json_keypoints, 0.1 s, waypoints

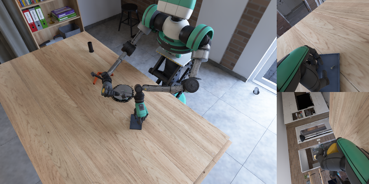R 665 25 985, 3 77 64, 76 40 -51, 0, tips 35 64 103, 20 38 68, 5 36 67, -10 33 63, -22 32 60. L 604 194 779, 19 -8 -98, -34 -94 1, 7, tips 17 -31 107, 18 -63 108, 6 -44 74, -10 -40 66, -21 -39 59. Base. Camera 1036 639 1774, -46 -47 -75, -72 69 1
{"right": {"points": [662.0, -67.3, 908.7, 657.7, 21.0, 990.5, 673.0, 28.9, 980.3], "thumb": [35.1, 63.7, 102.8], "index": [19.8, 37.6, 67.6], "middle": [5.5, 36.4, 67.2], "ring": [-9.5, 32.6, 62.7], "little": [-22.1, 31.6, 59.6]}, "left": {"points": [581.1, 203.5, 896.0, 599.3, 181.6, 778.6, 608.4, 207.0, 778.4], "thumb": [17.5, -31.3, 106.7], "index": [17.9, -62.9, 107.8], "middle": [6.3, -43.7, 74.1], "ring": [-10.1, -39.9, 65.9], "little": [-21.3, -38.9, 59.4]}, "base": [0.0, 0.0, 0.000]}

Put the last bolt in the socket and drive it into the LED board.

{"right": {"points": [662.7, -67.1, 909.0, 658.6, 21.3, 990.6, 673.8, 29.3, 980.3], "thumb": [34.4, 65.1, 102.0], "index": [20.2, 44.6, 56.6], "middle": [5.5, 44.4, 59.9], "ring": [-11.1, 43.9, 53.2], "little": [-21.1, 41.5, 49.4]}, "left": {"points": [581.4, 204.2, 895.6, 599.6, 182.6, 778.3, 608.6, 207.4, 778.1], "thumb": [17.7, -32.0, 106.1], "index": [17.6, -62.2, 107.9], "middle": [6.2, -43.8, 74.3], "little": [-21.1, -38.9, 59.5]}, "base": [0.0, 0.2, -0.001]}
